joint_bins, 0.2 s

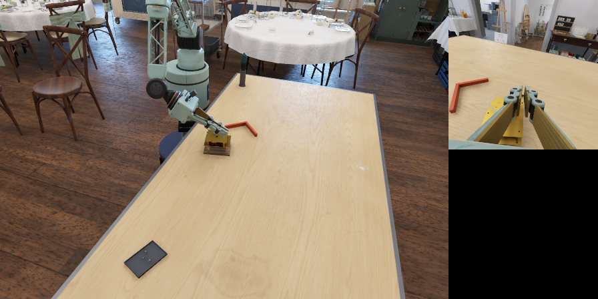R joints 100 47 110 79 59 -153, 174 -784 132, 82 -19 -54, -23 -97 0, 6. Torso joints 50. Base. Camera 69 -1916 867, 8 80 -59, 100 -8 2

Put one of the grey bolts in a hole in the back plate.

131 138 127 136 139 117 1 128 128 128 128
